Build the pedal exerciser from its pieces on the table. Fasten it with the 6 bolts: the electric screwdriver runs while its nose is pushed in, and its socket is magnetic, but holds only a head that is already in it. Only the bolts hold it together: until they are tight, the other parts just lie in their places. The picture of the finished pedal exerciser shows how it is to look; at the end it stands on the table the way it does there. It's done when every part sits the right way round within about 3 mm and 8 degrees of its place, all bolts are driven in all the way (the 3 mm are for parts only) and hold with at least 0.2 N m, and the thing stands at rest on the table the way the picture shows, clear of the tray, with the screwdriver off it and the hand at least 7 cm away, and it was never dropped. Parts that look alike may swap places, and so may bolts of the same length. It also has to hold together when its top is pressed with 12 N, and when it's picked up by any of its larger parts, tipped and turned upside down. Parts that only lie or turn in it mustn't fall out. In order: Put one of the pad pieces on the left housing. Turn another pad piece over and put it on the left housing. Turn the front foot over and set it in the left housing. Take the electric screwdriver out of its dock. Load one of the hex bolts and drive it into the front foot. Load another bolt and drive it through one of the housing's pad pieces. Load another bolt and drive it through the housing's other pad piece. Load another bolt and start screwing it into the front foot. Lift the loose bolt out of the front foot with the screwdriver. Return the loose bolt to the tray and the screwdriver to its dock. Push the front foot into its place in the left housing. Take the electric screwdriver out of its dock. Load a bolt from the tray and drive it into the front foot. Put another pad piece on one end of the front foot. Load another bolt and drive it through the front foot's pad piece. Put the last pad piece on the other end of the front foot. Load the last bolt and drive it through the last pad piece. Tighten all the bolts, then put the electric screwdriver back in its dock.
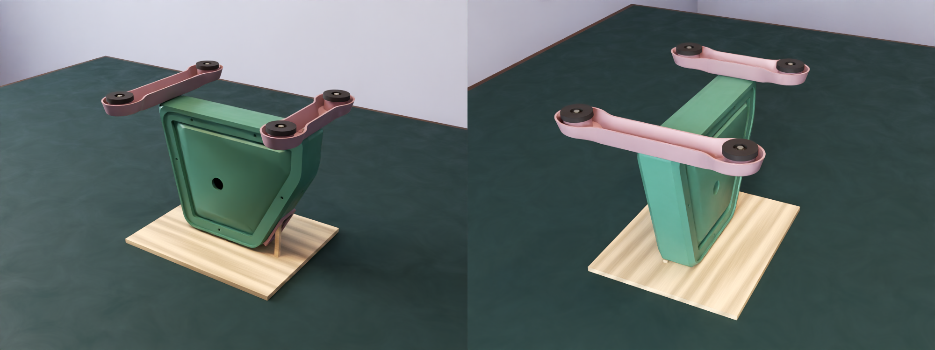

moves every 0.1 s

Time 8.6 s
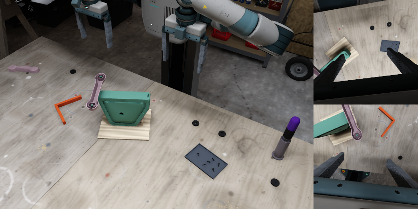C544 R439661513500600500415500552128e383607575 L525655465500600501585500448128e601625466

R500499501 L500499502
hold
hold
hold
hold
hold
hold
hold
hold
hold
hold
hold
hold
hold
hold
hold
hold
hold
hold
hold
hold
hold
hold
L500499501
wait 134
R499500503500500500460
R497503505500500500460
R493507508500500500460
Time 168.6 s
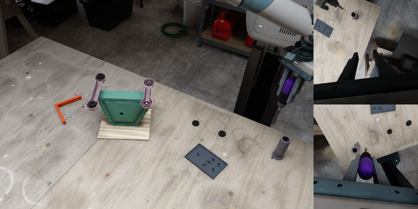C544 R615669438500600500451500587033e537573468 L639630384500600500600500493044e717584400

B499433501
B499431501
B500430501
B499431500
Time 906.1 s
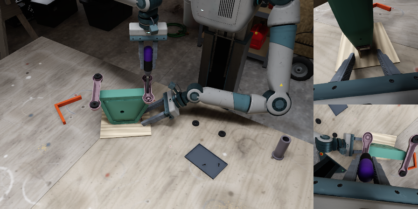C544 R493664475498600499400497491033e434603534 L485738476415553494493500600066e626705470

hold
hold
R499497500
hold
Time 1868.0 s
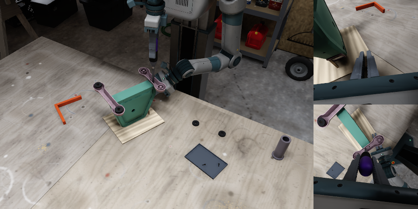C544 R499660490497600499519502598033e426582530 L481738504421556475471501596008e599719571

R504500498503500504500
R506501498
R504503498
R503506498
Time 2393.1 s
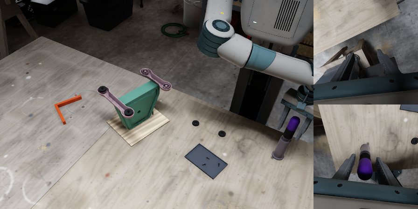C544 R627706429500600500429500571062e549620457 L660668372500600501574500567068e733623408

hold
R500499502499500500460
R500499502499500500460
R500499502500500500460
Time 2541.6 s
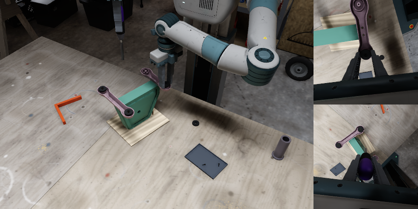C544 R469629485500600500500500600033e416572551 L511690479500600500575499566031e583632436

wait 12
L501500500
L501502500
L501504500
L501506500
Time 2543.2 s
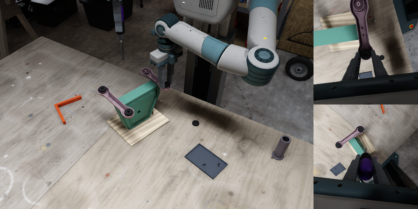C544 R469629485500600500500500600033e416572551 L511691479500600500575499566031e583632436

L501506500
L502505500
L502505500
L501499501
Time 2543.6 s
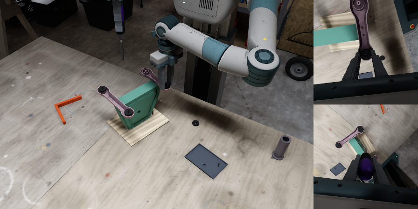C544 R469629485499600500500500600033e416572551 L511692479500600500575500566031e584633436

hold
hold
hold
hold
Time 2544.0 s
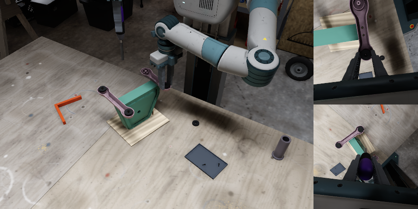C544 R469629485500600500500500600033e416572551 L511692479500600500575499566031e583633436

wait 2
L501498501
L501497501500500500515
L501497501500500500513
hold
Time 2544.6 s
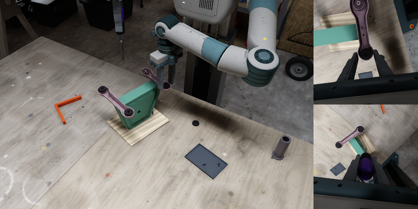C544 R469629485500600500500500600033e416572551 L511691479501600500575499566044e583633436

hold
L501499501
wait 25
L501498501
L501496501
L501492500
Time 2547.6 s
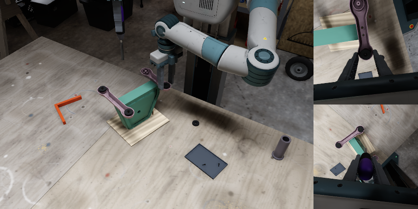C544 R469629485500600500500500600033e416572551 L511691479501600500575499566044e583632436

L501489500500499500500
L502486498500496501500
L504486495499491501465
L507488490499483501500
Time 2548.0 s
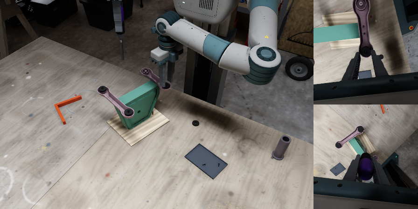C544 R469629485500600500500500600033e416572551 L512687478500600500571500570017e584630435

L510492485500475501500
L513498480500466502500
L516504475501459503500
L517507472501454503500
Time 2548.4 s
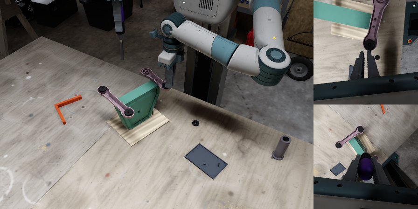C544 R469629485500600500500500600033e416572551 L516687472498600500542501591009e590631434

L517508469501451503500
L517508469501450503500
L516508471501450504500
L517508472502450504500
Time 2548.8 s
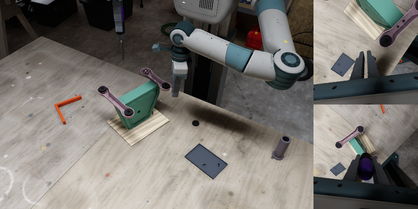C544 R469629485500600500500500600033e416572551 L521689462495600500489500599009e602634434

L517509471502450504500
L518509471503449504500
L518510470503449503500
L517511471504450504500
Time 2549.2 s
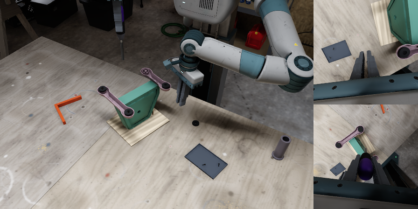C544 R469629485499600500500500600033e416572551 L526693453491600499439495579009e613638435

L516513472504450504500e529509506
L516516474505450504500
L516519475505450504500
L516522476506450504500
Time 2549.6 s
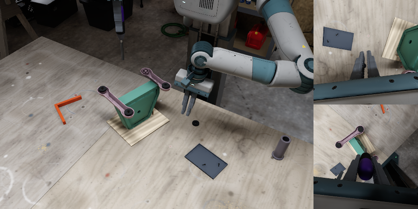C544 R469629485499600500500500600033e416572551 L530697445488599499410490542009e622641437

L515522475506450504500
L514523476506450504500
L513524476506450504500
L512525477507450504500
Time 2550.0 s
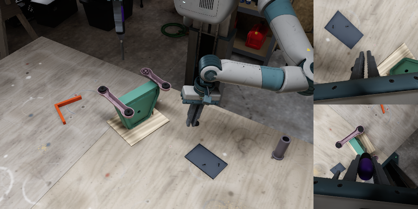C544 R469629485499600500500500600033e416572551 L535705436484599498403484481009e630647441

L513525476507450504500
L514524477508450505500
L514522477508450505500e517513510
L514522478509451505500
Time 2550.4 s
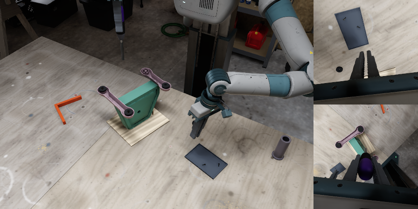C544 R469629485499600500500500600033e416572551 L539712430481598498423484438009e635652444

L513522477509451505500
L513523477510451505500
L514524478510451505500
L514525480510454504500
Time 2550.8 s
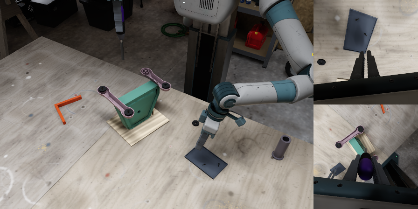C544 R469629485499600500500500600033e416572551 L543721421477597497473491404009e640656448

L513526482509458504500
L510524485507465503500
L507522489506473503500
L505517493504482502500
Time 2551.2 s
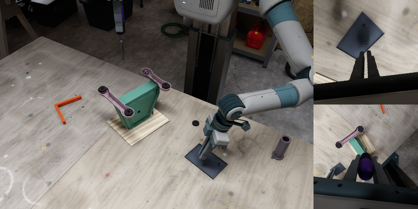C544 R469629485499600500500500600033e416572551 L546728417475597497508498400009e642661451

L503512497502489501500
L501507499
hold
hold
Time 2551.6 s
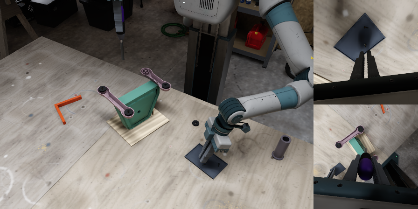C544 R469629485499600500500500600033e416572551 L547731416474597496517501402009e642662452

hold
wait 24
L500500501500501500500
L500502501
L500505501500502500500
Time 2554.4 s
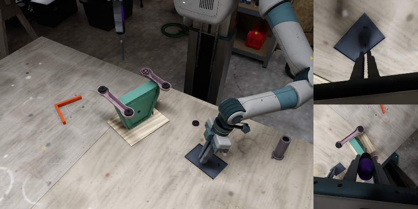C544 R469629485499600500500500600033e416572551 L547732416474597496516500401009e642663453

L500506501500502500500
L500507501500503500500
L500507501
L500507501500503500500
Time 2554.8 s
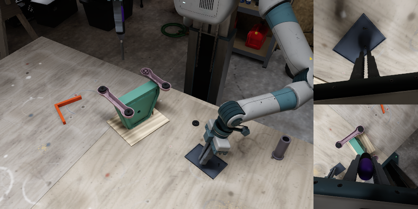C544 R469629485499600500500500600033e416572551 L547734416474597497514501401009e642663453

L500507501
L500506500500503500500
L501506500
L501505500e498499499
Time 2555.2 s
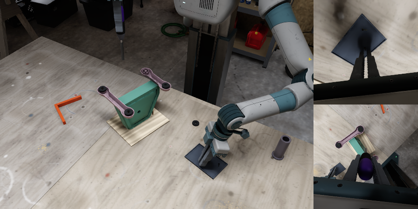C544 R469629485499600500500500600033e416572551 L547737415474597498511501401009e641664453

L501505501499501500500
L501505501
L500505501
L500505501
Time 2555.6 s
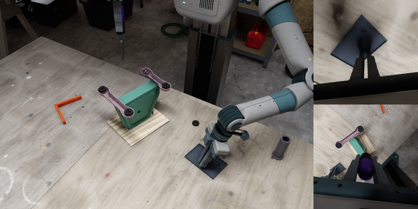C544 R469629485499600500500500600033e416572551 L547739415474597498510500401009e641664453

L500505500
L500505500
L500505500
L500503501
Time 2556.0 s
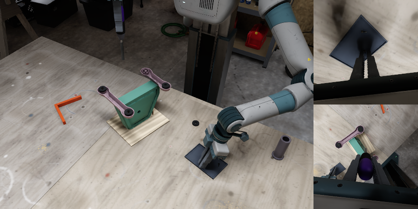C544 R469629485499600500500500600033e416572551 L547740415474597497510500401009e641665453

L500499501
hold
hold
hold
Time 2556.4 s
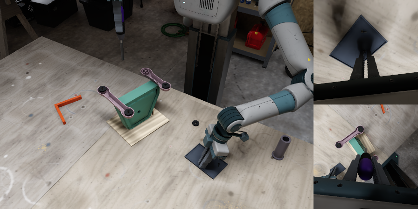C544 R469629484499600500500500600033e416572551 L547740415474597498510500401009e641665453

hold
hold
hold
hold
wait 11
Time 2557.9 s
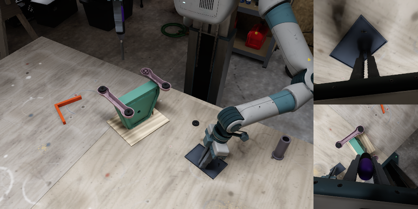C544 R469629485499600500500500600033e416572551 L547740415474597497510500401009e641665453

L500499501500500500497
hold
L500499501500501500497
hold
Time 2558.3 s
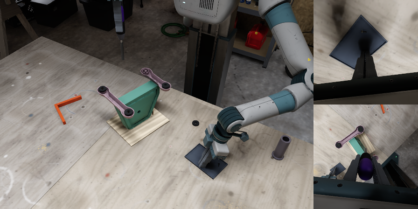C544 R469629485499600500500500600033e416572551 L547740415474597498510500401002e641665453

hold
L500499501500500500508
hold
hold
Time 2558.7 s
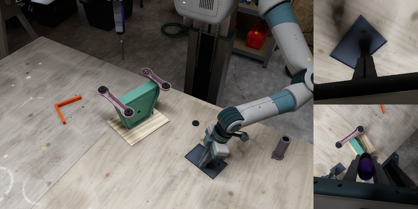C544 R469629485499600500500500600033e416572551 L547740415474597498510500400002e641665453

hold
hold
L500499502500500500508
hold
hold
L500499501
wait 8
L500497501
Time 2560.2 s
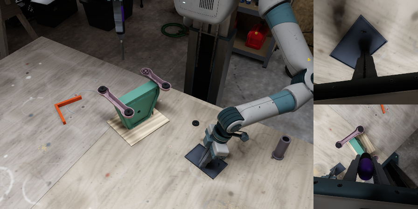C544 R469629485499600500500500600033e416572551 L547740415474597498510501400002e641665453

L501495501500500499500
L502496503501500493500
L503498505501500486500
L502500506502500481500
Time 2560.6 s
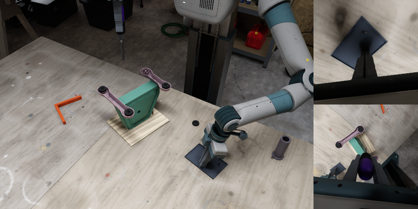C544 R469629485499600500500500600033e416572551 L548739416479598499510501401002e639664452

L502501506501500480500
L502501505501500485500
L502503504
L501504502500500496500
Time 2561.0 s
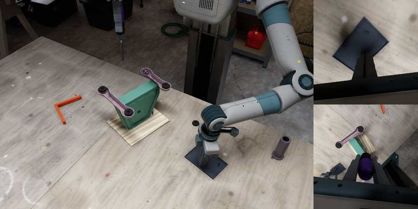C544 R469629485499600500500500600033e416572551 L548741417497600500510500400002e629664449

L501505502
hold
hold
hold
hold
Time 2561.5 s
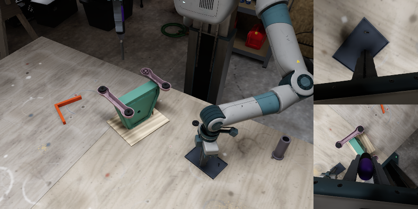C544 R469629485499600500500500600033e416572551 L548741417499600500510500401002e628664449

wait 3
L500503502500500501492
hold
L500502502
hold
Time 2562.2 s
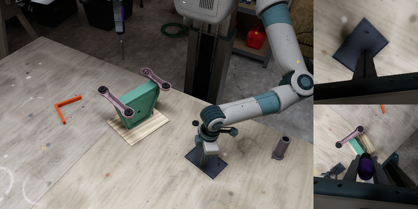C544 R469629485499600500500500600033e416572551 L548741417498600500510500401002e628664449

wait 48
R501498500 L500501502
R503498499 L500499502
R507498495 L500496502
R513498491 L500491501
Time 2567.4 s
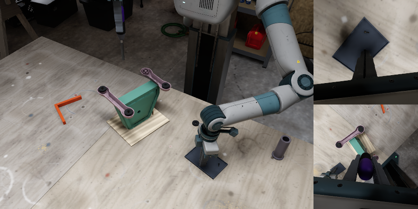C544 R469629484499600500500500600033e417572550 L548741417498600500510500400002e628664449

R520497485 L500486501501502500500
R528497479 L499481502501506501500
R533497474 L497478505503512503500
R536497471 L493476508504519505500
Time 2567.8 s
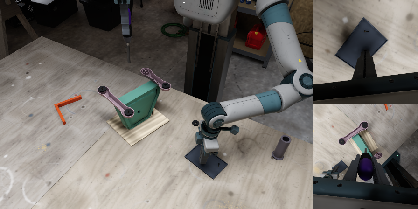C544 R477628478499600500500500600033e422571542 L548736417497600501505501400002e629662448

R536497469 L489475511505527508500
R536497470e532496466 L485475515505535510500
R535498470 L483476517505541513500
R535498469 L482476518505544515500
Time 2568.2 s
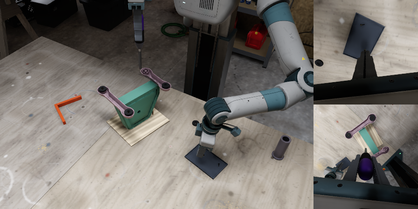C544 R487628469499600500500500600033e432570531 L545730420491599508477505403002e631659446

R534500469 L481475517504546517500
R532502472 L481475517502546518500
R528504477 L481476516501545519500
R521506483 L482476517500545521500
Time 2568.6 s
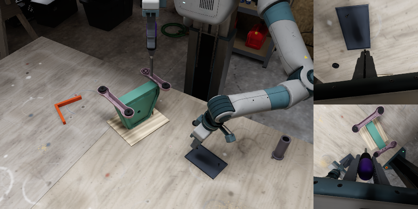C544 R498629458499600500500500600033e442570522 L538722426478596520429499430002e631657446

R515506490 L482475517499544522500
R508505495 L483474518497544524500
R504503500 L483473518496543525500
R501501501 L483474518494542526500
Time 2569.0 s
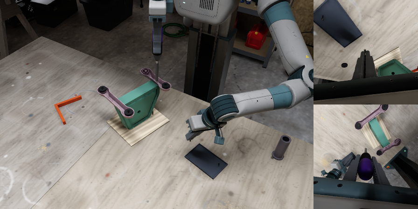C544 R502631455499600500500500600033e446571519 L533714431468589531407477470002e632656445

L482474518493541527500
L481475518492540529500
L481474517492539530500
L482474516491537531500
